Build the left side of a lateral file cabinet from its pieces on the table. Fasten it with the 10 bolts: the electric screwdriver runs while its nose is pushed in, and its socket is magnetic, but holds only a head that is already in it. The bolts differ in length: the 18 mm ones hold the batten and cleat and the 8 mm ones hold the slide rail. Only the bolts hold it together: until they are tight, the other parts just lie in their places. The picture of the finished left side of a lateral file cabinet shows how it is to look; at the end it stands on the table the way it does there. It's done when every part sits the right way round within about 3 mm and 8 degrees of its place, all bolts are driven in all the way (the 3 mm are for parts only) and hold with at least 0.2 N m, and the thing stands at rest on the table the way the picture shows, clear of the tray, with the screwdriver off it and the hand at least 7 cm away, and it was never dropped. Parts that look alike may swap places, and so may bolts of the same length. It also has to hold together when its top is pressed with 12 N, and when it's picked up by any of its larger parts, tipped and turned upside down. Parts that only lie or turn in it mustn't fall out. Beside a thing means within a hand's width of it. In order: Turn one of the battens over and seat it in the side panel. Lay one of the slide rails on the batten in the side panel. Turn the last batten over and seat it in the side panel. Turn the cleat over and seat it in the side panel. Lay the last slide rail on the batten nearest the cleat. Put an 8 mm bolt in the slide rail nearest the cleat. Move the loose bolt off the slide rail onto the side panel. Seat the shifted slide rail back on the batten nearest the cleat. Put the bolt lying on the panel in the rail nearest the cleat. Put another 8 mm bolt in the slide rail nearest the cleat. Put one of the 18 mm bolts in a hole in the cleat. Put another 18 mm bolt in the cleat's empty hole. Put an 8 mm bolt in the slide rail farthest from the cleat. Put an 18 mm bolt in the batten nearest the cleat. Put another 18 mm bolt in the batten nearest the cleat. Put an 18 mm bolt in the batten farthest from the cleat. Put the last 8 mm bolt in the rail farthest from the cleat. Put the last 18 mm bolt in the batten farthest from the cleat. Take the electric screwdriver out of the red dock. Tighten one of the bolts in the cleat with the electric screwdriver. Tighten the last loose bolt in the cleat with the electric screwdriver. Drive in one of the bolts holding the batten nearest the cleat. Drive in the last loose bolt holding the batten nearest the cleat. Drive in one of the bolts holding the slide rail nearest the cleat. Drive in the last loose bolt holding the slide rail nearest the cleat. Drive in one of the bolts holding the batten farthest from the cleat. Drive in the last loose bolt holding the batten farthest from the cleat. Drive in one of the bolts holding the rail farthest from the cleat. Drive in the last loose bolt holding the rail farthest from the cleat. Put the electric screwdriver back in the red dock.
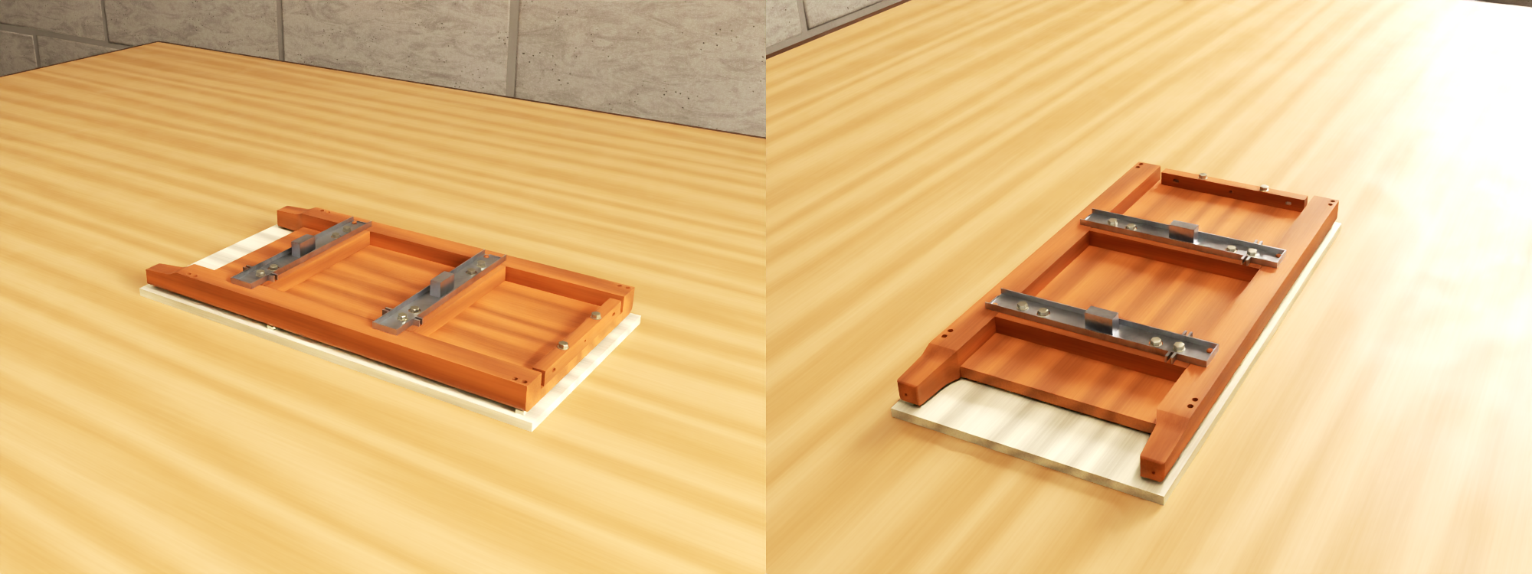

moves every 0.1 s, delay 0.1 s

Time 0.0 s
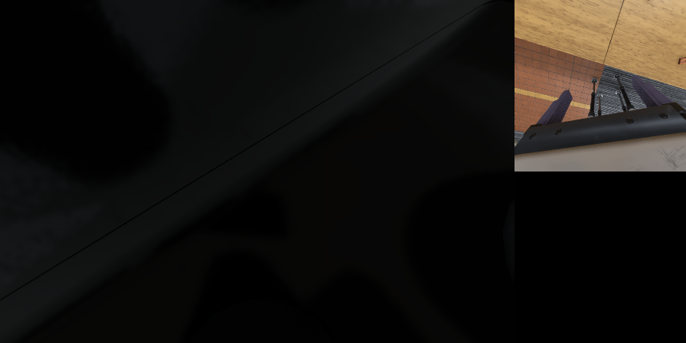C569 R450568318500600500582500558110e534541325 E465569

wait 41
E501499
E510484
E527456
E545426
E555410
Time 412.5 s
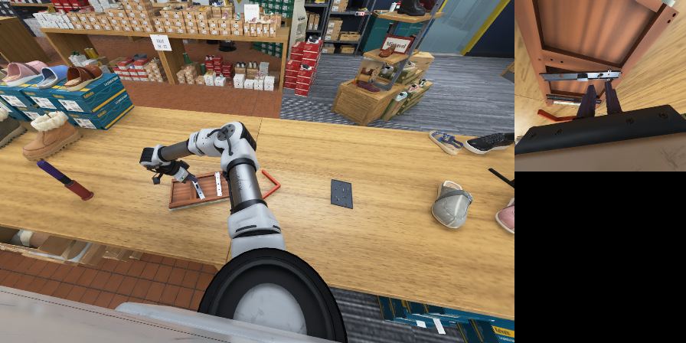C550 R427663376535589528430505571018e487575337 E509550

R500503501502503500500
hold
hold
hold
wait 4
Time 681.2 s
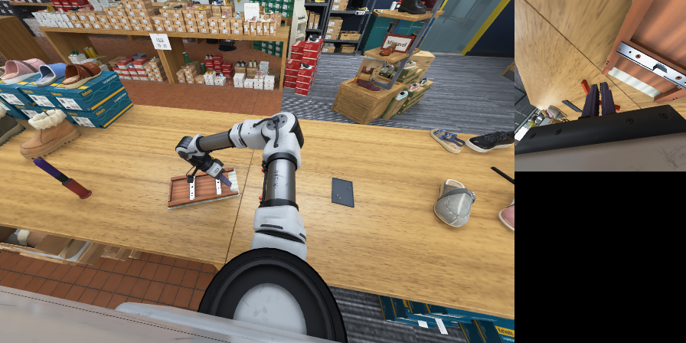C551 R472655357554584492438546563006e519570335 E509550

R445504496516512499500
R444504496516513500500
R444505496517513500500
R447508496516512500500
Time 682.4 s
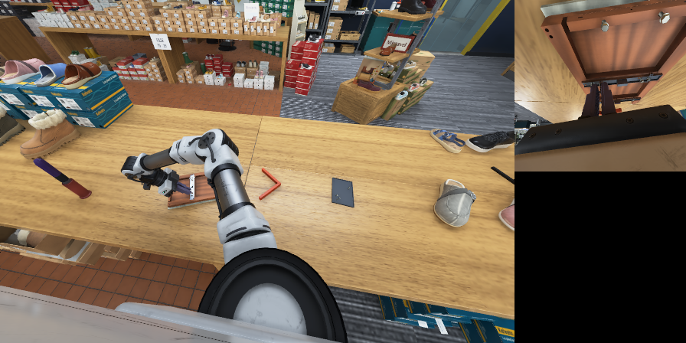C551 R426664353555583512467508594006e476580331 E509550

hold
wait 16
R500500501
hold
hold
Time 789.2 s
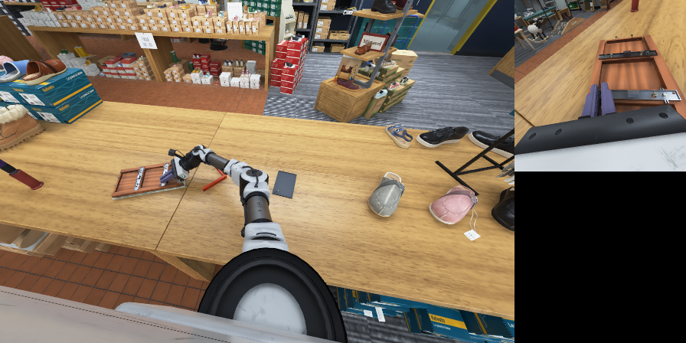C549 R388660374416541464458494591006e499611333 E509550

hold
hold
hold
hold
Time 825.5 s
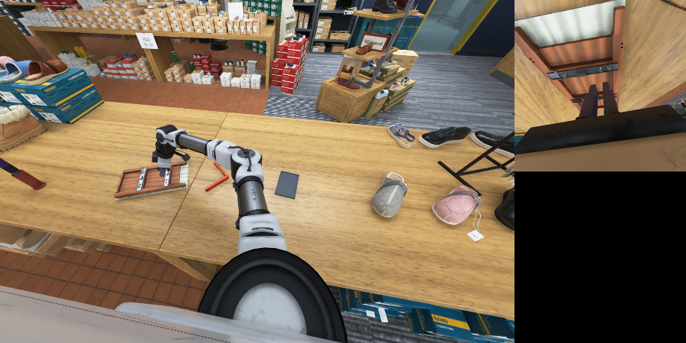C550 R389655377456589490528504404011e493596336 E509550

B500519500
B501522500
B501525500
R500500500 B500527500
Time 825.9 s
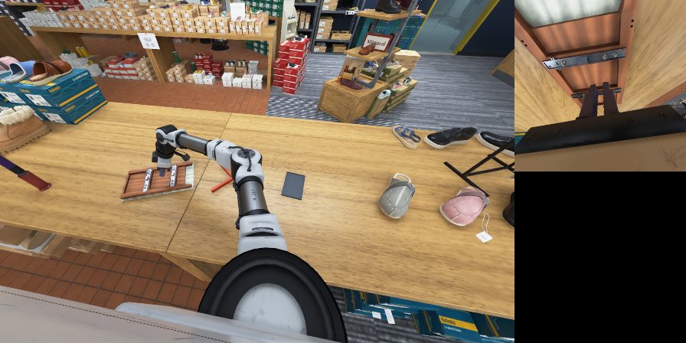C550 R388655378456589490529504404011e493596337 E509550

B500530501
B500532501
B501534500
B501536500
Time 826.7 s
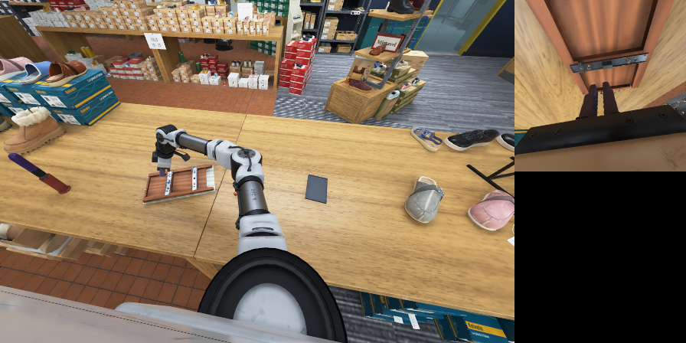C550 R391652376456589490529504404011e494592336 E509550

B501544501
B501546500
B500547500
B500547500
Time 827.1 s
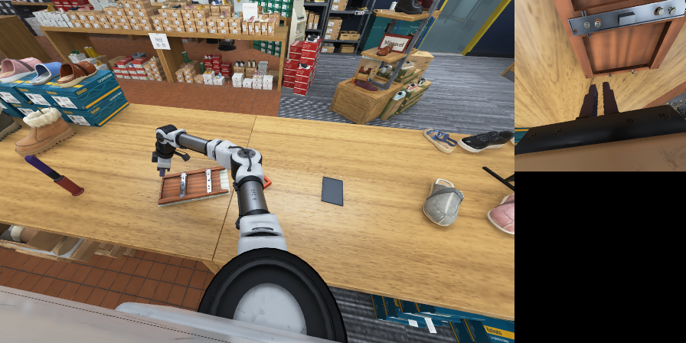C550 R385655379456589490528504404011e490595337 E509550

B500547501
B501548500
B501549500
B501549500
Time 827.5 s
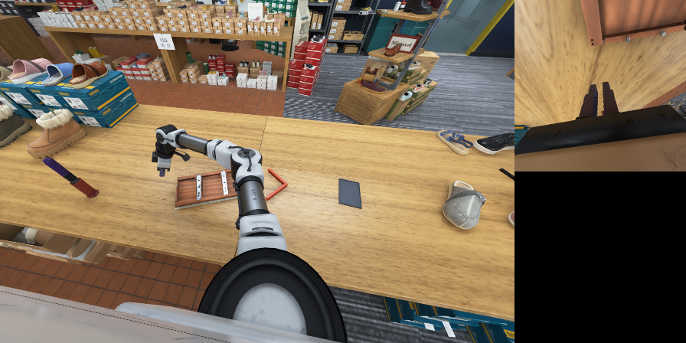C550 R385660378456589490529504404011e491600337 E509550

B500549501
B500548501
B500548500
B501547500
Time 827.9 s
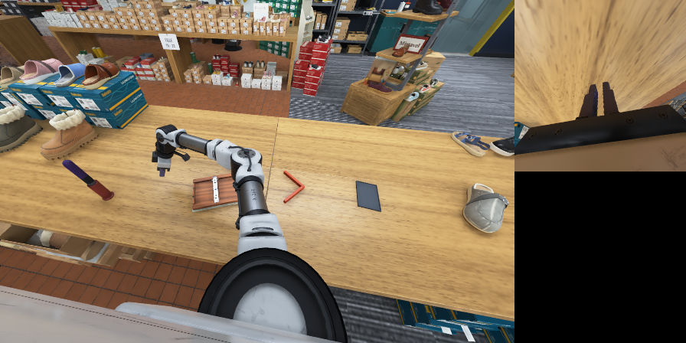C550 R384655377456589490528504404011e490596335 E509550

B501547500
B501546501
B500545500
B500543500
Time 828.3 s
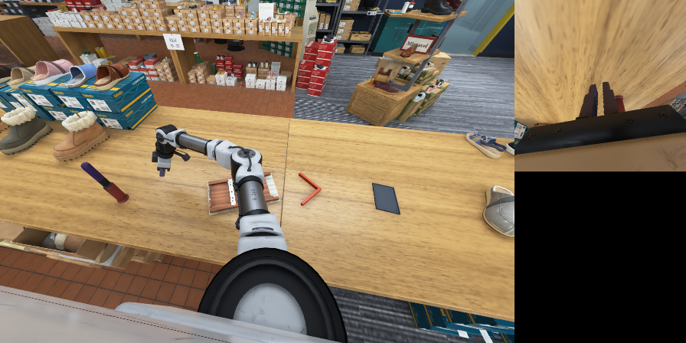C550 R387656377456589490529504404011e493596336 E509550

B500541500
B501540501
B501539501
B501537500
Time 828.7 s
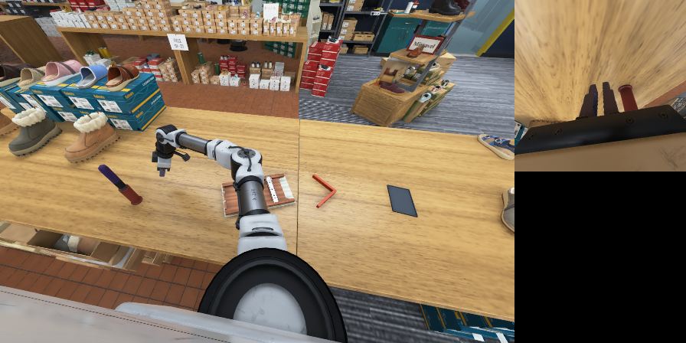C551 R385652378456589490528504404011e490593336 E509550

B500534500
B500532500
B500530500
B501528500
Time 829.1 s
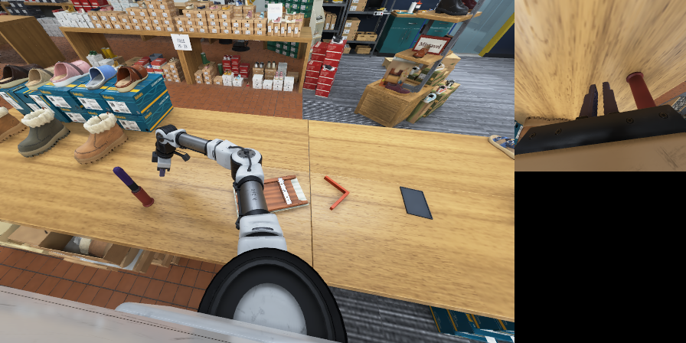C549 R393650380456589490529504404011e497590339 E509550

B500526500
B500523501
B500520500
B501517500
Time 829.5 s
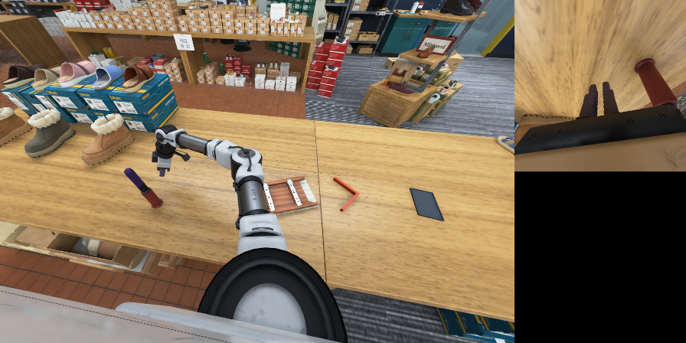C550 R390658374456589490529503404011e494599333 E509550

B500515500
B500512500
B500509500
B500506500
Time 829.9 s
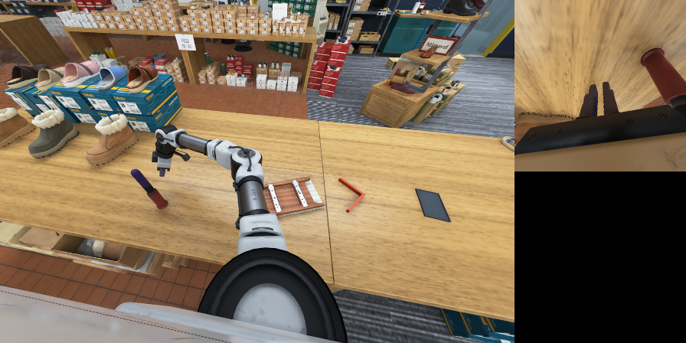C550 R386658376456589490529504404011e490598335 E509550

hold
hold
hold
hold
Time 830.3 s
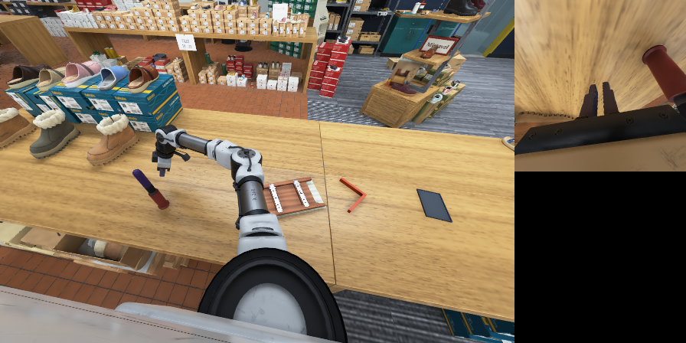C550 R384653375456589490529504404011e487594334 E509550

hold
hold
hold
hold
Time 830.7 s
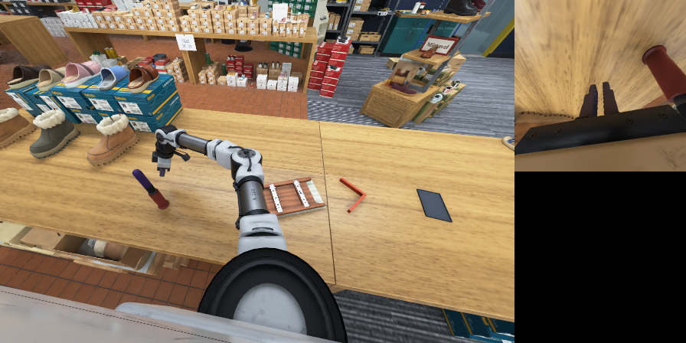C550 R384653375456589490529504404011e487594334 E509550

hold
hold
hold
hold
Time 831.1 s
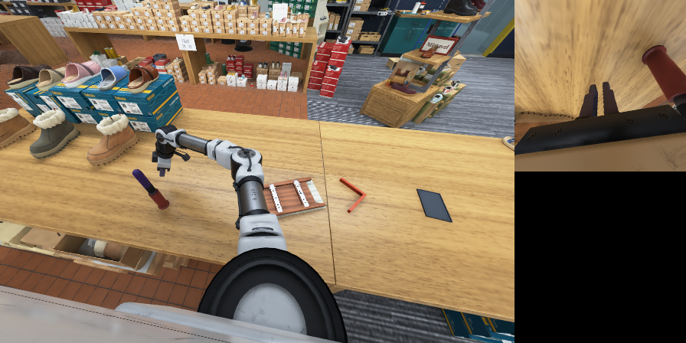C550 R384653375456589490529504404011e487594334 E509550

hold
hold
hold
hold
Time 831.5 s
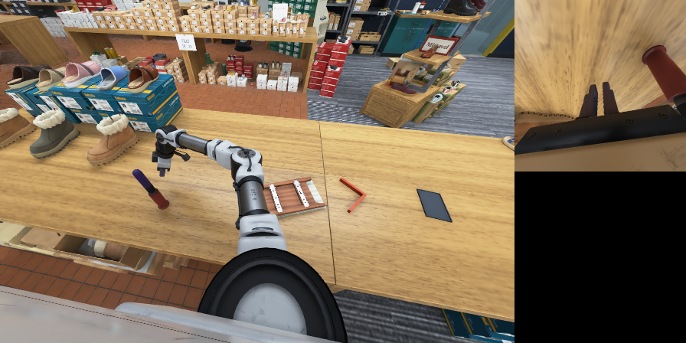C550 R384653375456589490529504404011e487594334 E509550

hold
hold
hold
hold
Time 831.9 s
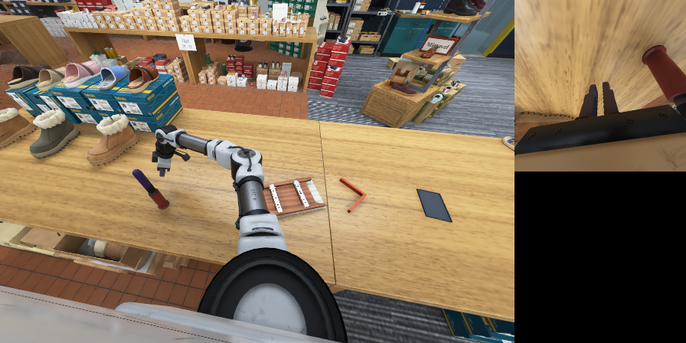C550 R384653375456589490529504404011e487594334 E509550

hold
hold
hold
hold
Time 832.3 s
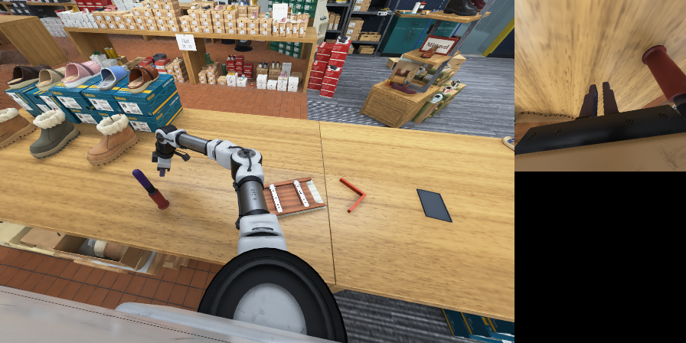C550 R384653375456589490529504404011e487594334 E509550

hold
hold
hold
hold
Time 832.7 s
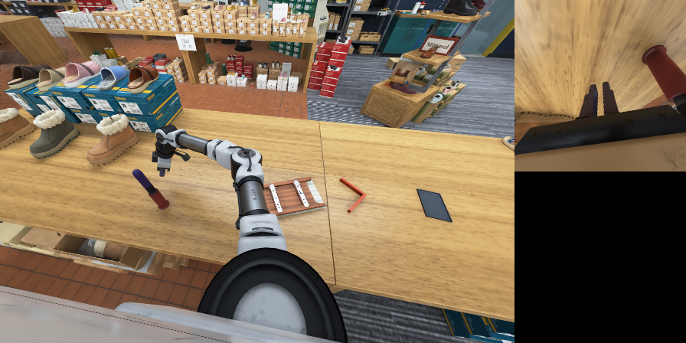C550 R384653375456589490529504404011e487594334 E509550

hold
hold
hold
hold
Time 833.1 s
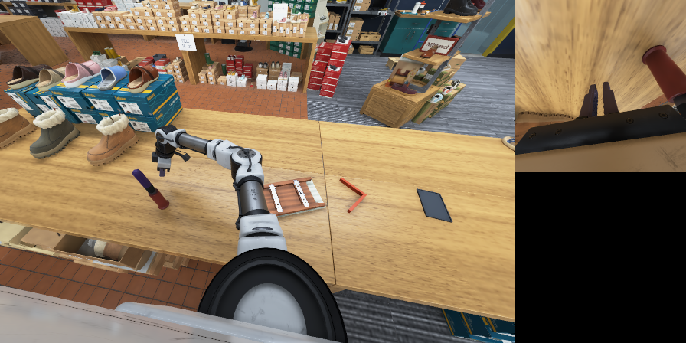C550 R384653375456589490529504404011e487594334 E509550

hold
hold
hold
hold
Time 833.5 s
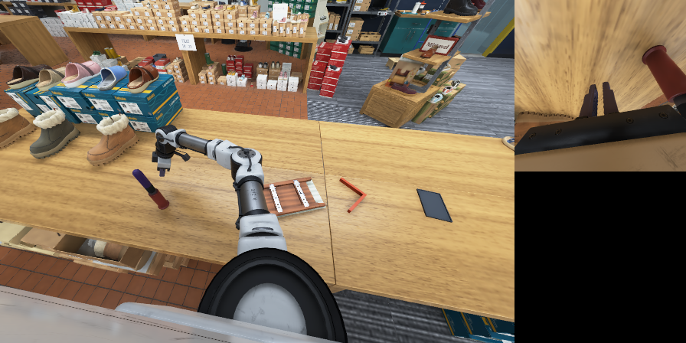C550 R384653375456589490529504404011e487594334 E509550

hold
hold
hold
hold
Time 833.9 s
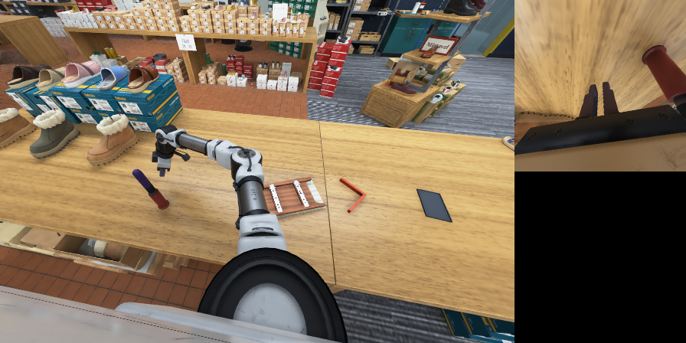C550 R384653375456589490529504404011e487594334 E509550

hold
hold
hold
hold
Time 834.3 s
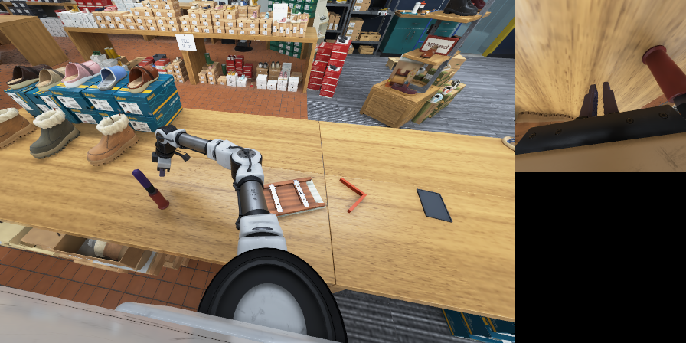C550 R384653375456589490529504404011e487594334 E509550

hold
hold
hold
hold
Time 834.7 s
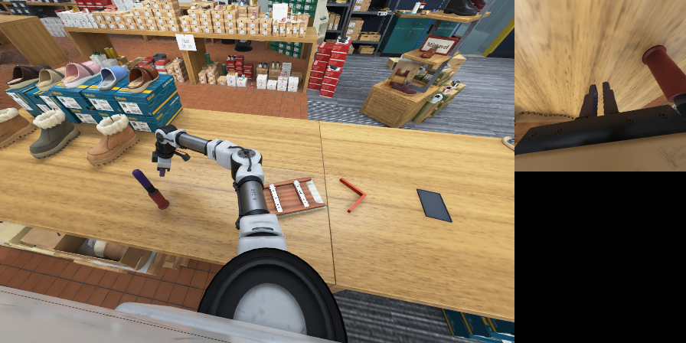C550 R384653375456589490529504404011e487594334 E509550

hold
hold
hold
hold
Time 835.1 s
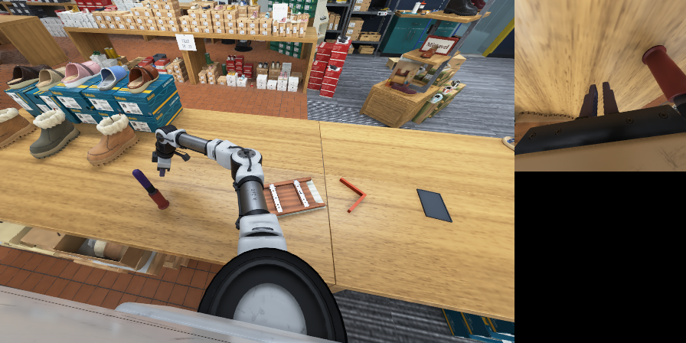C550 R384653375456589490529504404011e487594334 E509550

hold
hold
hold
hold
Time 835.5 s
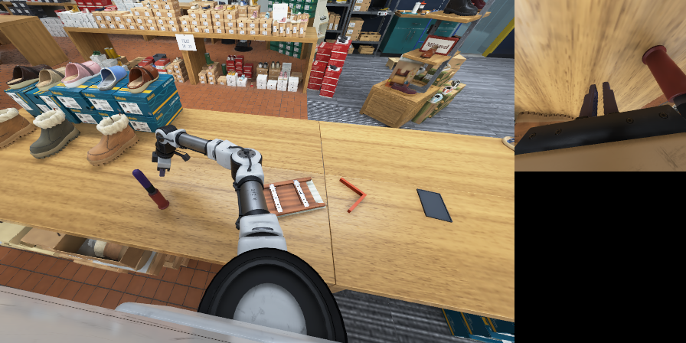C550 R384653375456589490529504404011e487594334 E509550

hold
hold
hold
hold
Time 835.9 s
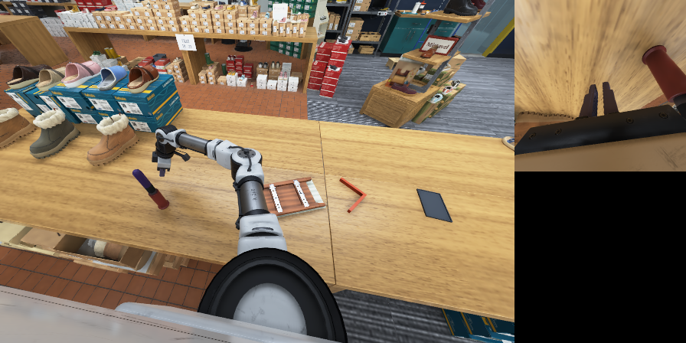C550 R384653375456589490529504404011e487594334 E509550

hold
hold
hold
hold
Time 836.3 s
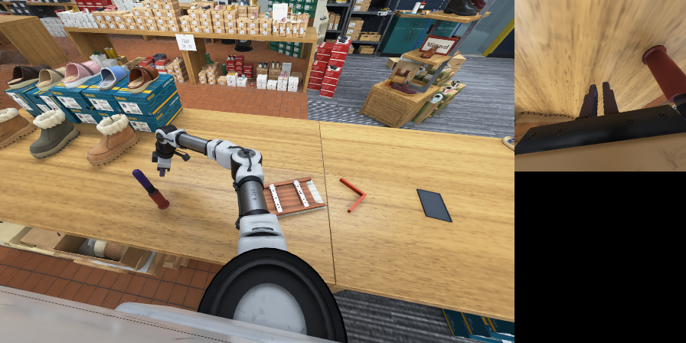C550 R384653375456589490529504404011e487594334 E509550

hold
R500497499498502500540
R501493498496505500540
R503485497492511499540
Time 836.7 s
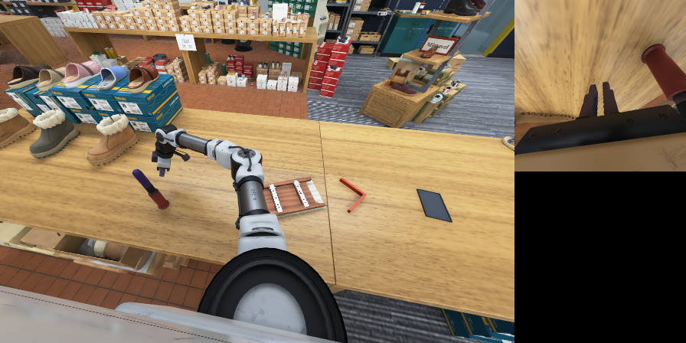C550 R384653375456589490528503404011e487594334 E509550

R505477495486517498540
R507471494482521497540
R507469494480524496500
R506473494479525495500
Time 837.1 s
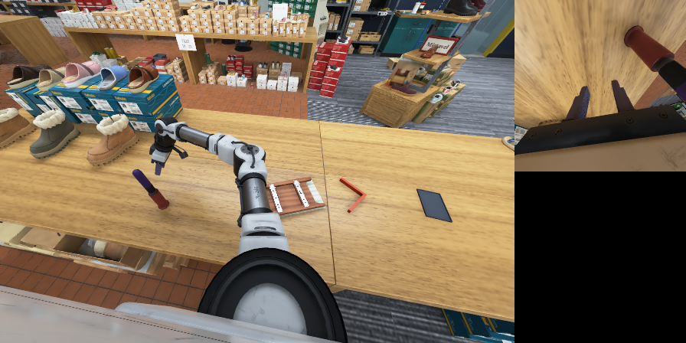C550 R386643373455588483502482402048e489590335 E509550

R506479493478525494500
R506488493478525493500
R506494492478524493500
R506498492478524492500
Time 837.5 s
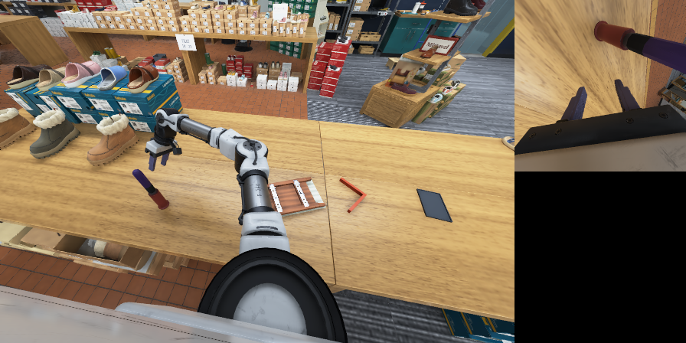C550 R389635370455585473466455417052e491587336 E509550

R506499492478524491500
R506499492478524490500
R506498492478523490500
R507497492478523489500
